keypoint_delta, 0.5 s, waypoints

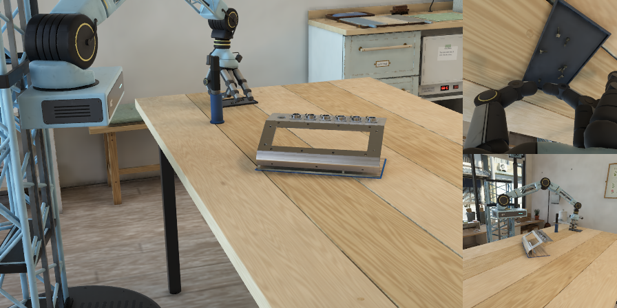R -60 554 2405, -8 99 -9, 69 -2 -73, 8, tips 0 -17 158, 30 124 157, 0 15 160, -30 124 157. Camera 579, -1 31 95, 100 3 0

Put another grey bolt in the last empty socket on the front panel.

R499517500504500497498500504t500501500i500500499m500499500r500501500
